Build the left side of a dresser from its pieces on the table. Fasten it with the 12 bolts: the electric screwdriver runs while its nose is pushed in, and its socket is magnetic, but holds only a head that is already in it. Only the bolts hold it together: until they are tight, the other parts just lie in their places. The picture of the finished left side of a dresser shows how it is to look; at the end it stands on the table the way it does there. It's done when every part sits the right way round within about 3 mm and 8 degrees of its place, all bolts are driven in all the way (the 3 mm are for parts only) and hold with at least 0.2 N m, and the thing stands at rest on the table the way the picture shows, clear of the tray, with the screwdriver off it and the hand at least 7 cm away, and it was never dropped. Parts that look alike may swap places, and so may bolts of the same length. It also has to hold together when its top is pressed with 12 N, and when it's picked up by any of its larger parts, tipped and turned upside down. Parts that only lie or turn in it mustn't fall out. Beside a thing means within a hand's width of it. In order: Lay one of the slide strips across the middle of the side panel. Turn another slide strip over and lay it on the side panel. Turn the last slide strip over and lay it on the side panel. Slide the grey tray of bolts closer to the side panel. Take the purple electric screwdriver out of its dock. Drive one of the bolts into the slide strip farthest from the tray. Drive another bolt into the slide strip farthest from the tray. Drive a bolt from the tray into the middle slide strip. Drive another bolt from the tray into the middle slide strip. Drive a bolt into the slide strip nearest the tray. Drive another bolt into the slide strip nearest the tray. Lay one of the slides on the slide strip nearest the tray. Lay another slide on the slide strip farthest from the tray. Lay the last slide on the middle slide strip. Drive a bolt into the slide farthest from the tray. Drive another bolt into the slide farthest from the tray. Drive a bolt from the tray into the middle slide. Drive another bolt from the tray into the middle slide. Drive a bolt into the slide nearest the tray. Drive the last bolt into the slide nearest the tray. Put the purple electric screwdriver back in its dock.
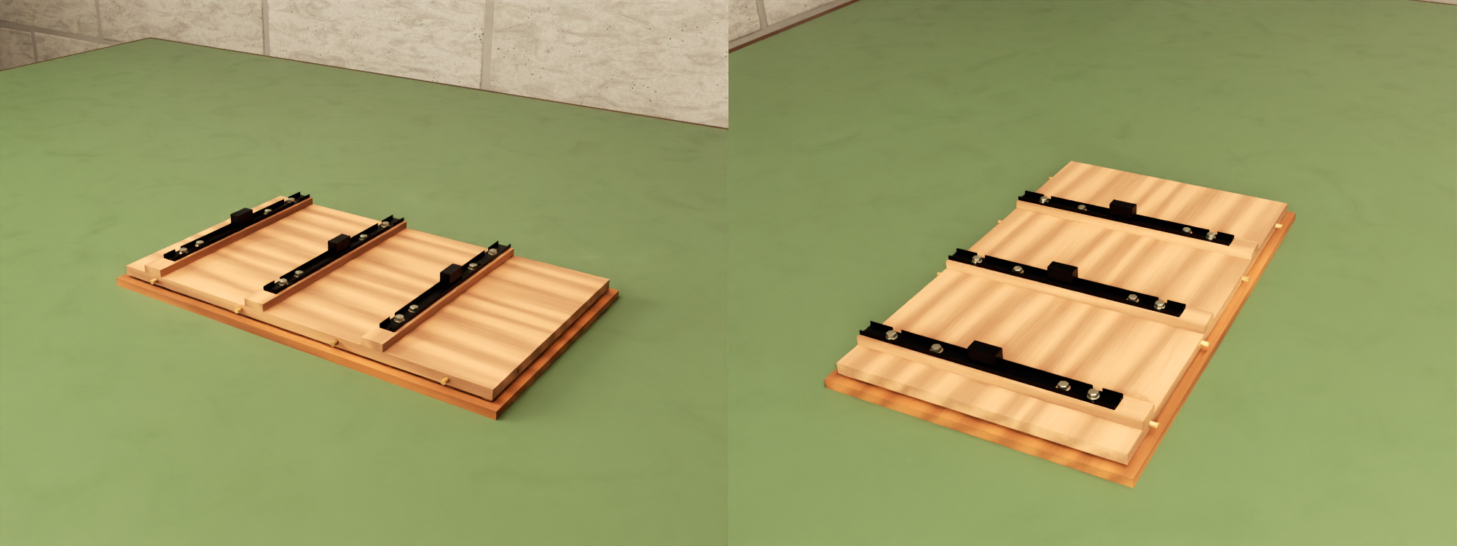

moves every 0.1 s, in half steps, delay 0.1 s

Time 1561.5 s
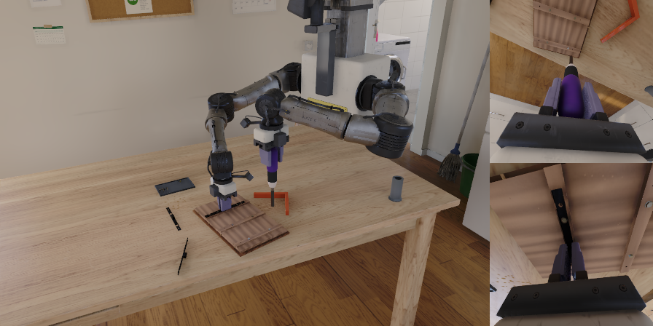C526 R469689541500600502555502417007e467620620 L511632508498600496579504562034e588601485

R502502501
hold
R500500500
R498500499500500500525
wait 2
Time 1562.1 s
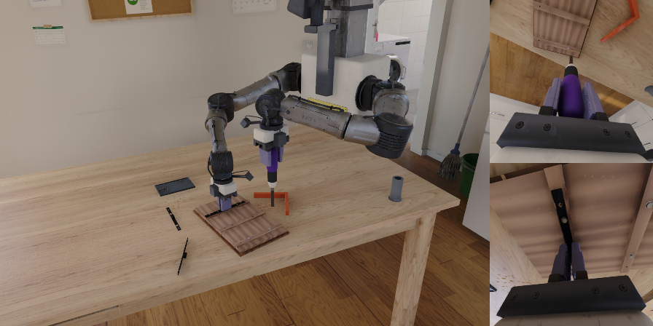C526 R469689541500600502555502417007e467620620 L511632508498600496579504562034e588601485

hold
hold
hold
hold
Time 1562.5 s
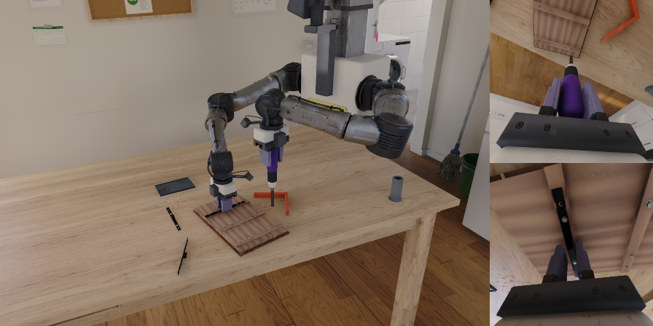C526 R469689541500600502555502417027e467620620 L511632508498600496579504562034e588601485

hold
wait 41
R500498500
R500496500500500500468
hold
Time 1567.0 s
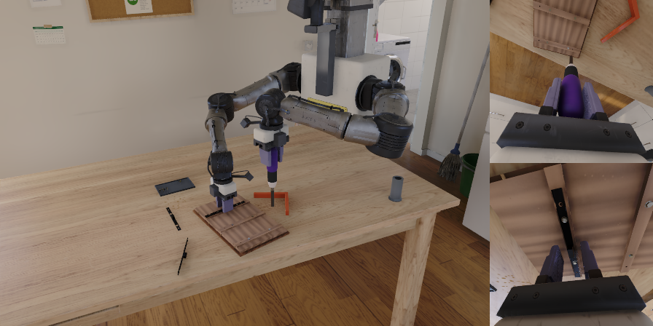C526 R469688541500600502555502417032e467620620 L511632508498600496579504562034e588601485

hold
hold
hold
hold
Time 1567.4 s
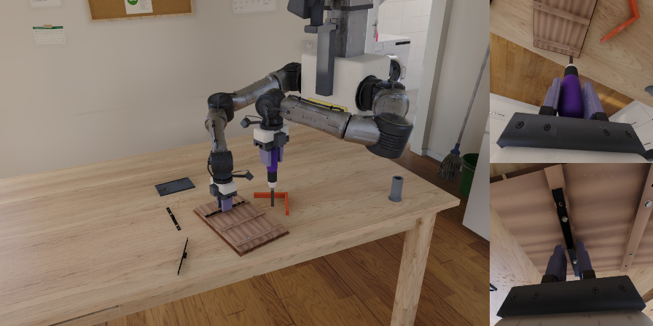C526 R469688541500600502555502417011e467619620 L511632508498600496579504562034e588601485

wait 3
R500502500
R499504502
R499506502
hold
R498506499
R500506497
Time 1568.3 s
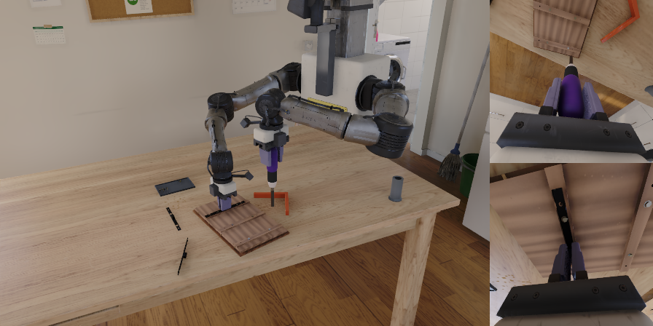C526 R469688541500600502555501417007e467620620 L511632508498600496579504562034e588601485

R500506497500500500500
R501506498
hold
R502506501
hold
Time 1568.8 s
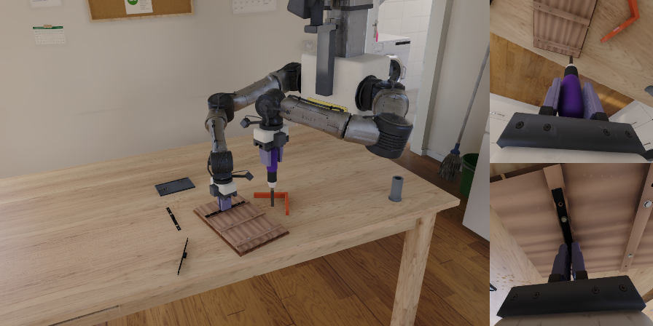C526 R469688541500600502555502417007e467620620 L511632508498600496579504562034e588601485

hold
R500506503
hold
hold
R499504502500500500525
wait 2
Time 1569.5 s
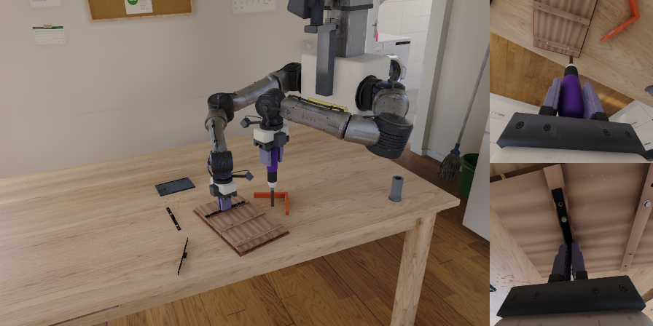C526 R469688541500600502555501417009e467620620 L511632508498600496579504562034e588601485

R500504500
hold
hold
hold
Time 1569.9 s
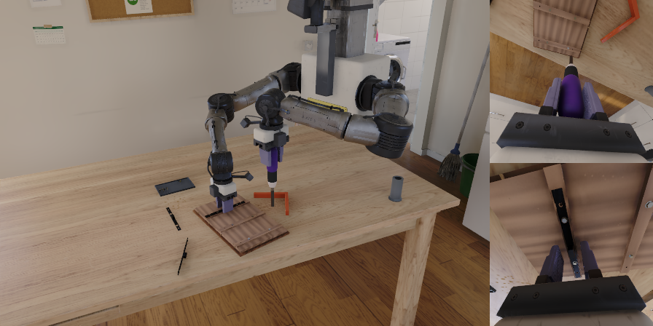C526 R469689541500600502555501417032e467620620 L511632508498600496579504562034e588601485

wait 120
R500494500
R500486500
R498472499e494478501
R498460499
R500442500
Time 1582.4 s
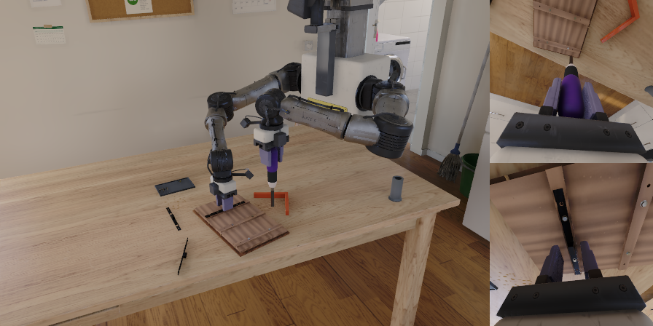C526 R469685541500600502555501417032e466616620 L511632508498600496579504562034e588601485

R501428498
R500424500
R502428501e494456505
R502442501
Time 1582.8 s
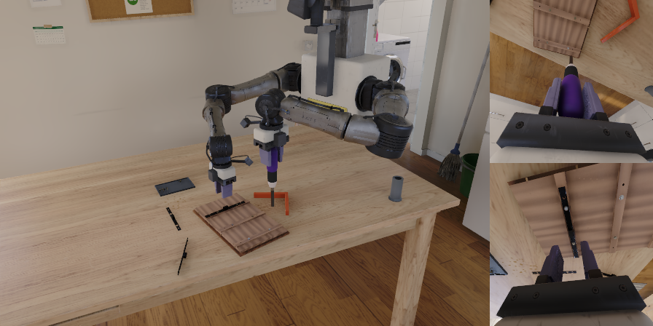C526 R469670541500600502555501417032e464608622 L511631508498600496579504562034e588601485

R500460500
R499482502
hold
R500500500
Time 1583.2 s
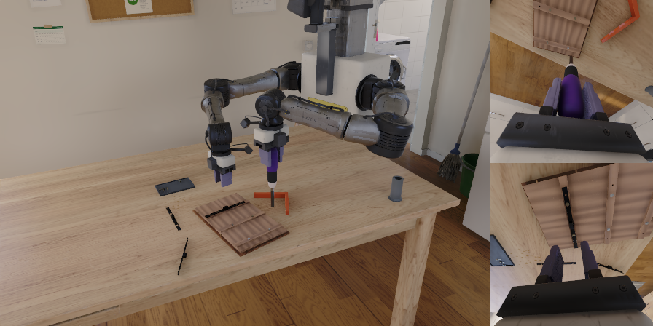C526 R469663541500600502555501417032e463605622 L511632508498600496579504562034e588601485

hold
hold
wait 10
B501504505
B503513518
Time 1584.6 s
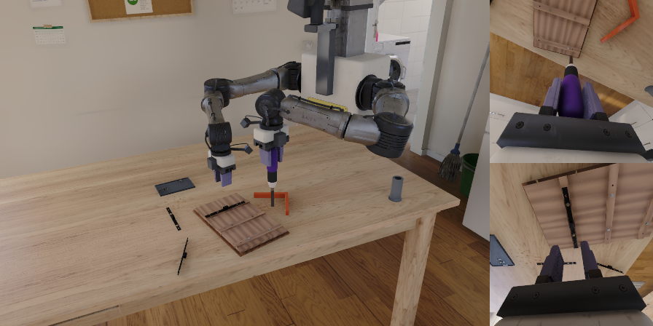C526 R469663541500600502556501417032e464605621 L511632507498600496578504562034e588601484

B507524535
B511535550
B515543560
B518547567
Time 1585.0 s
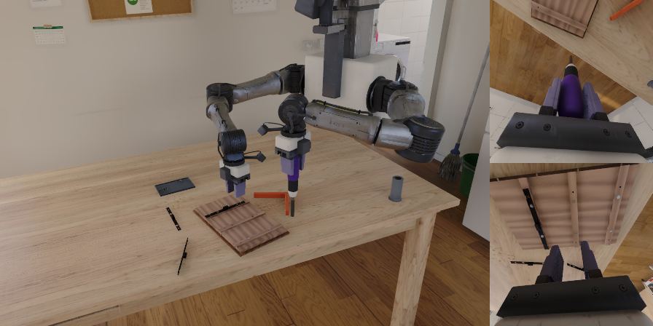C526 R487663512500600502566501425032e471605591 L534632484499600496569504572034e613601472

B521547570
B523544567
B522539561
B520532551
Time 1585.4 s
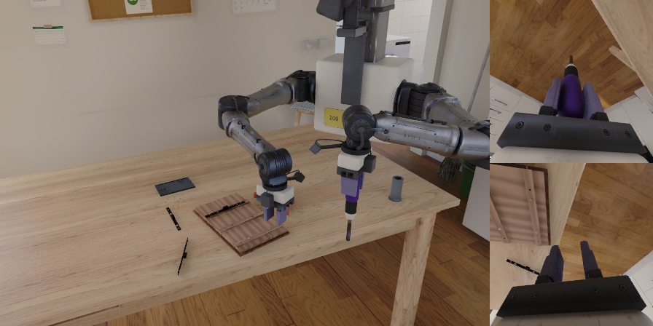C526 R518663472500600502580501440032e485605547 L568631454499600496553504584034e648601459

B516522537
B509511521
hold
hold
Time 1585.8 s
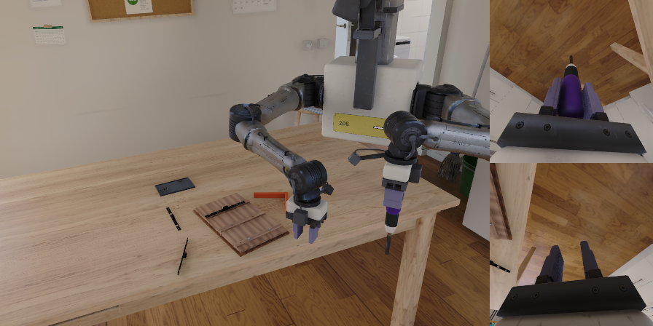C526 R530663459499600502584501446032e492605531 L582631445500600496547504588034e661601456

hold
hold
hold
hold
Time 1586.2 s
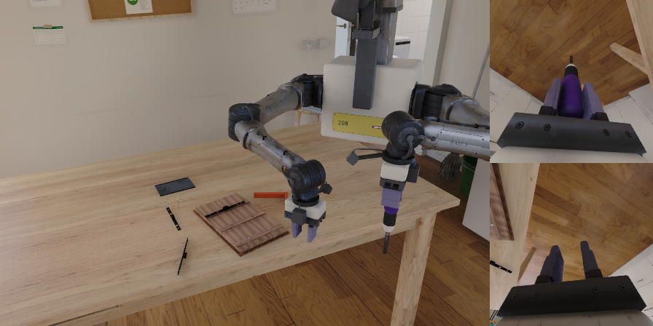C526 R529663460500600502584501446032e492605532 L581631446500600496547504588034e660601456

hold
hold
hold
hold
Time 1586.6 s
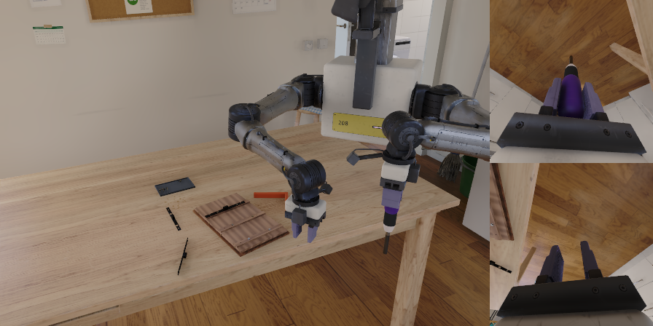C526 R529663460500600502584501446032e492605532 L581632446500600496547504588034e661601456

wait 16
R497500500500502500514
R491502505500504500500
R482504514500510500500
R466506524500520500500
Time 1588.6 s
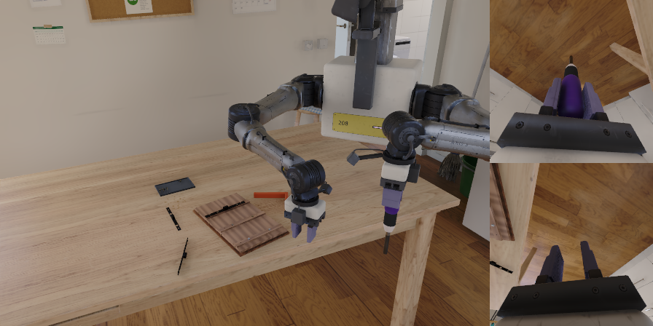C526 R528663460500600502583501444032e490605533 L581632446500600496547504588034e661601456

R451508533500526500500
R440512542500532500500
R436514546500536500500
R433514547500538500500e451498553
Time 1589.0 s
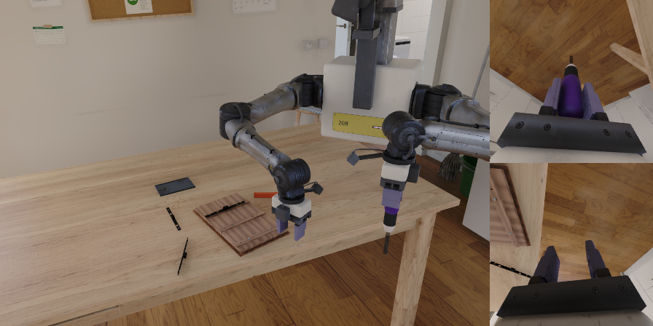C526 R517665468500600501569501428046e480606543 L581632446500600496547504588034e661601456

R433512544500538500500
R433512544501538498500
R433514547501538498500
R435514548500538500500
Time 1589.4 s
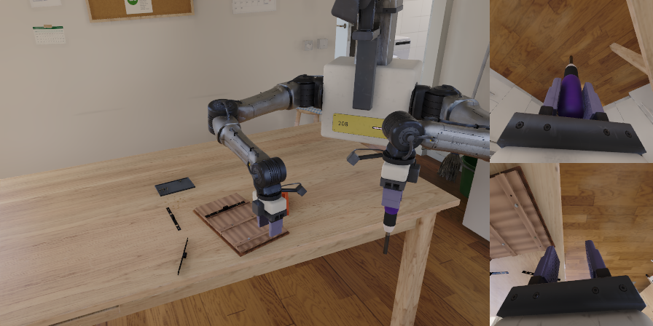C526 R502668479501600502546501411046e471607554 L581631446500600496547504588034e661601456

R432512548502538501500e466498557
R430510547502538501500
R432510546500538500500
R437512545500538500500
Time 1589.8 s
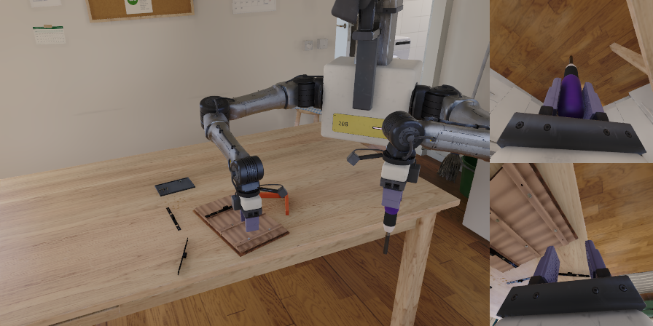C526 R488670490501600502519501402046e464607567 L581632446500600496547504588034e661601456

R440512545500538500500
R438510543500536500500e481498551
R434510545500536500500
R433512547500538500500
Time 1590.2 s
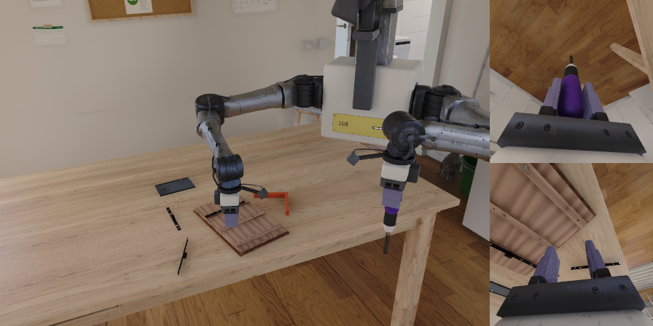C526 R474673500501600501491501400046e459607578 L581631446500600496547504588034e661601456

R432512548500538500500
R432510548500538500500
R433508547500538500500
R438512548500538500500e493496545
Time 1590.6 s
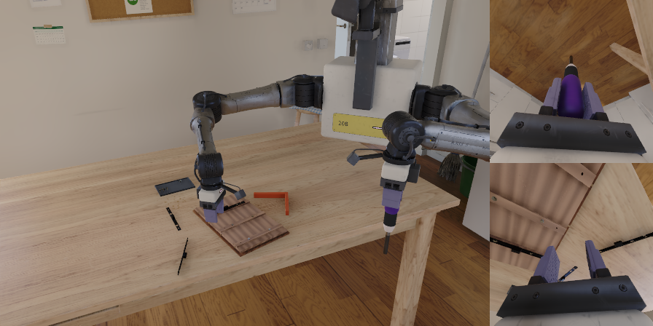C526 R460675511502600501463501407046e456609590 L581632446500600496547504588034e661601456

R439514549500538500500
R435514548500538500500
R432512548500538500500
R430508547500538500500
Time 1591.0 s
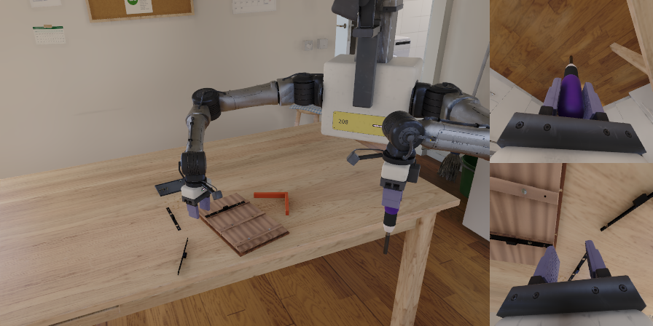C526 R446678522502600500438501421046e455609599 L581632446500600496547504588034e661600456

R430508544500538500500
R430508544502538501500
R433510544502536501500
R439510539500532500500
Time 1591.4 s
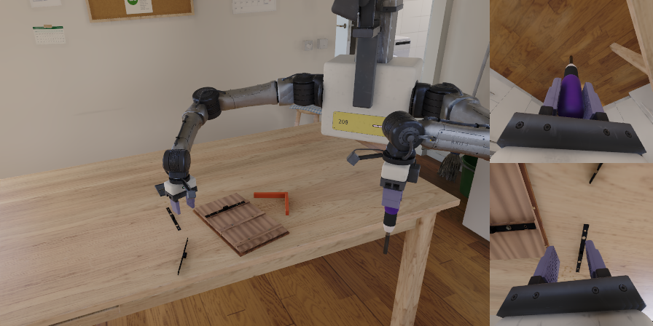C526 R432680532502600500419502442046e455610605 L581632446500600496547504588034e661600456

R451506533500526500500
R466504524500518500500
R481504515500512500500
R492502507
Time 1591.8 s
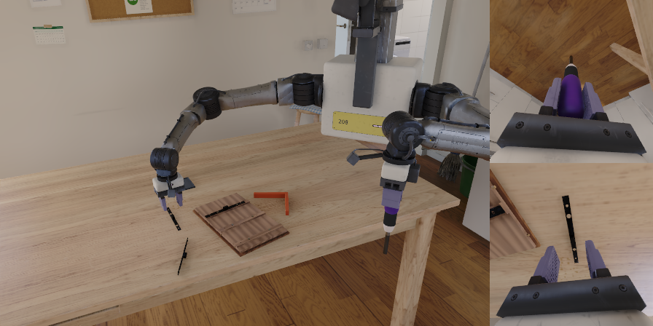C526 R423681538502600500410502457046e455610607 L581632446500600496547504588034e661600456

hold
hold
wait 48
R500500500500500500474
R500504500
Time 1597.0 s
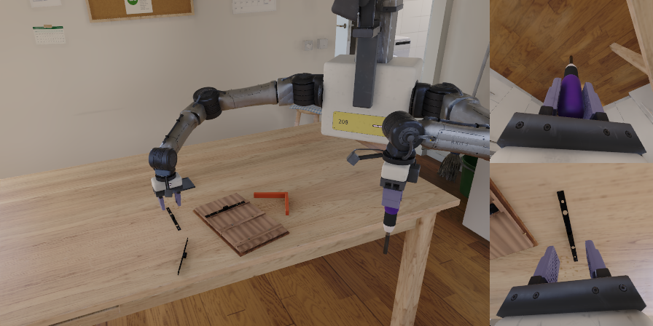C526 R422682539502600500409502458046e455610607 L581632446500600496547504588034e661600456

R500510500
R500520500
R502530501
R502536501
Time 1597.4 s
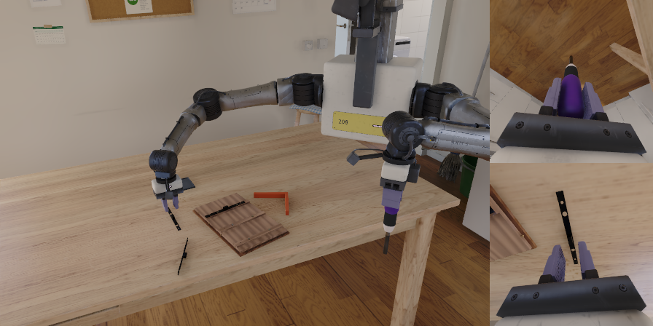C526 R422686539502600500409502458020e456612607 L581632446500600496547504588034e661600456

R502538501499498502500
R502534501
R502526501
R502516501
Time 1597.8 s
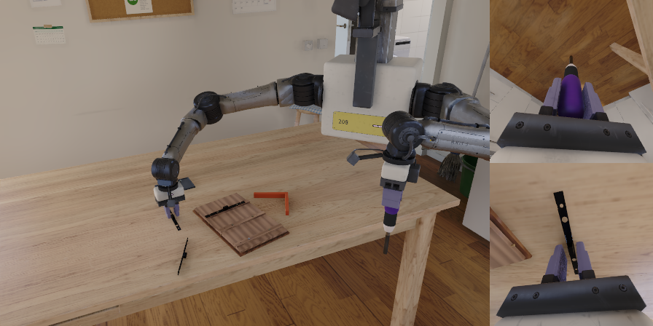C526 R423693539502600499410501457020e456615605 L581632446500600496547504588034e661600456

R500510500
hold
hold
R500500500500500500480
hold
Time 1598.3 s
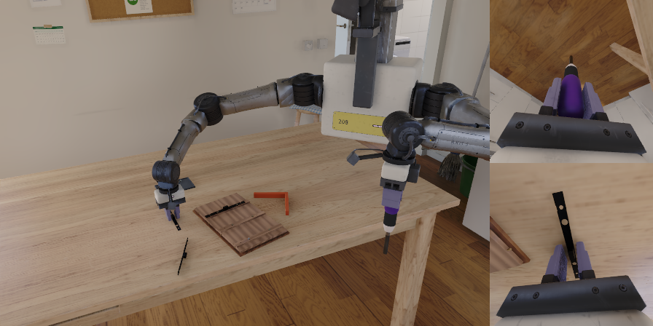C526 R423694539502600499410501457020e456615605 L581632446500600496547504588034e661600456

hold
hold
hold
hold
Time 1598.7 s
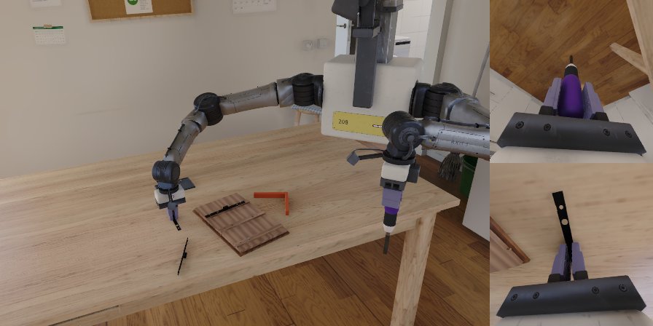C526 R423694539502600499410501457007e456615605 L581632446500600496547504588034e661600456

hold
R500498500
R500496500
R498488499
R498482499
R498476499
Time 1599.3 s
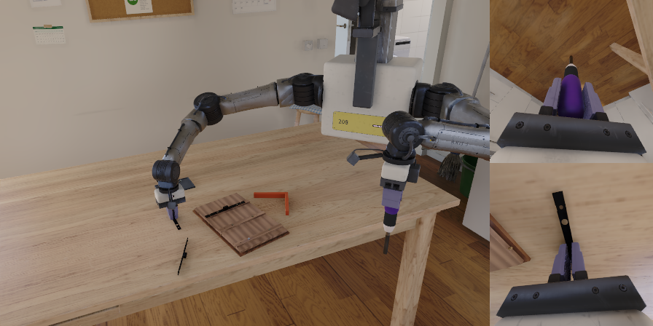C526 R423693539502600499410501457007e456615606 L581632446500600496547504588034e661600456

R498472499
R500476500
R500484500
R500492500
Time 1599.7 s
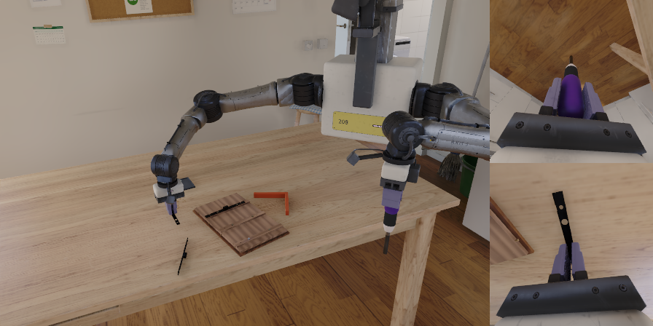C526 R423687539502600499410501457007e456613607 L581632446500600496547504588034e661600456

hold
hold
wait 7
R500498500
R500492500
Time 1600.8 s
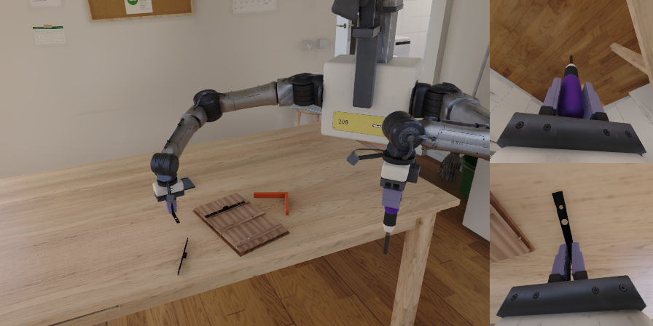C526 R423687540502600499410501457007e456613607 L581632446500600496547504588034e661600456

R501486498
R508478496500496500500
R516472492500490500500
R528472486500482500500
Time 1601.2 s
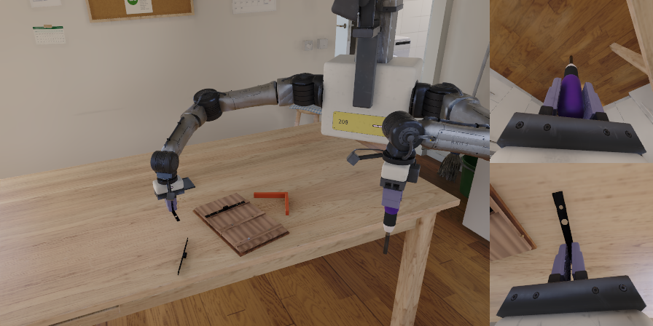C526 R424683539502600499411501455007e455611609 L581632446500600496547504588034e661600456

R537476478500476500500e500486497
R545484474500470500500
R552490472501464498500
R558494471501462498500
